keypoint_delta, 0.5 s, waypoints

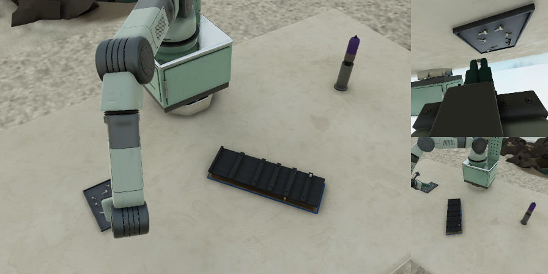R -229 843 608, -30 62 73, -93 0 -38, 6. Camera 898, -1 72 69, 100 1 0

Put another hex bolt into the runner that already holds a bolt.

R681423556503569406520569400
